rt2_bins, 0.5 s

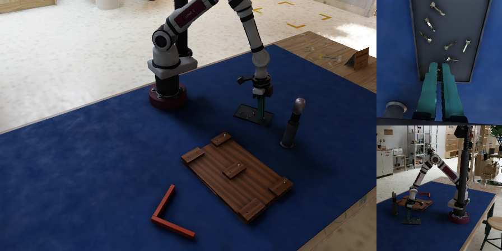R 337 248 23, 18 8 -98, -41 91 0, 6. Camera 923 -510 741, -63 42 -65, 55 83 1

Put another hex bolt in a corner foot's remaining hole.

0 120 106 149 99 144 158 255
